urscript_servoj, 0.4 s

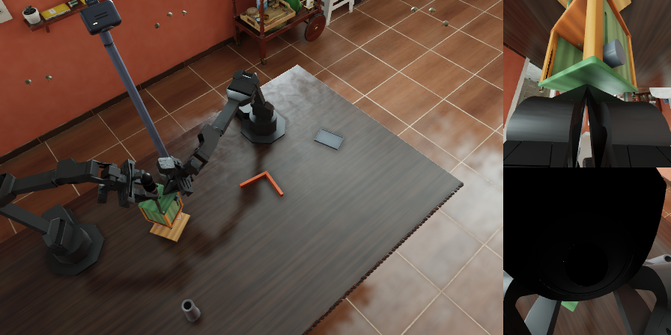R joints 55 -20 98 4 61 -7, 267 -150 341, 32 58 -75, 87 -48 0, 36. L joints 66 23 73 41 49 123, 212 -108 218, -21 -74 -64, 96 -26 -1, 0. Camera 941 -272 1317, -46 34 -82, 63 77 -3
servoj([0.9613, -0.3470, 1.7037, 0.0761, 1.0710, -0.1161]) # right
rq_move(117) # right
servoj([1.1439, 0.3997, 1.2795, 0.7137, 0.8610, 2.1421]) # left
rq_move(255) # left

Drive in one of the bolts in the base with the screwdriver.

rq_move(134) # right
